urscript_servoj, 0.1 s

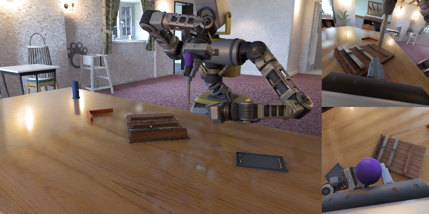R joints 119 -3 -93 96 89 -93 109, 403 79 1001, 51 -10 -86, -19 -98 0, 29. L joints 20 46 -26 99 127 -67 98, 408 118 861, 0 -99 -15, -100 1 -6, 0. Torso joints 312. Base. Camera 1312 636 1151, -77 -59 -26, -61 79 0
servoj([2.0719, -0.0496, -1.6294, 1.6737, 1.5495, -1.6175, 1.8957]) # right
rq_move(188) # right
servoj([0.3577, 0.8009, -0.4584, 1.7275, 2.2203, -1.1733, 1.7121]) # left
rq_move(255) # left
set_torso([0.312])
set_base([0.000, 0.000, 0.0000])

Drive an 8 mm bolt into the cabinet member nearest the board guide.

servoj([2.0551, -0.0407, -1.6447, 1.6541, 1.5279, -1.6038, 1.8681]) # right
rq_move(255) # right
servoj([0.4634, 0.8565, -0.4831, 1.6610, 2.1184, -1.2704, 1.6510]) # left
rq_move(233) # left
